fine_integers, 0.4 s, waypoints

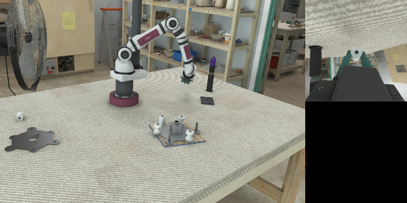R 64 436 830, -61 54 -58, -75 -62 23, 29. Camera 1332 -920 1419, -70 60 -37, 63 77 6
6375,43639,83024,-23073,12594,13216,2881

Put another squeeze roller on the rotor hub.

17082,33511,84034,-28506,12974,10963,2025
